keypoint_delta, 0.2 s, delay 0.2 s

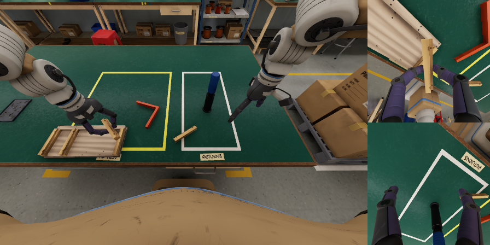R 238 374 291, 0 100 0, -86 0 -50, 126, tips 0 -75 147, 0 74 147. L -285 411 238, 16 99 3, 71 -14 69, 14, tips 0 15 146, 0 -15 146. Base. Head 0 57. Camera 513, 0 84 54, 100 0 0

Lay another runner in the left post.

R500500500t500499500i500500500 L468513485470506478479499513t500490496i500514494 B500500500
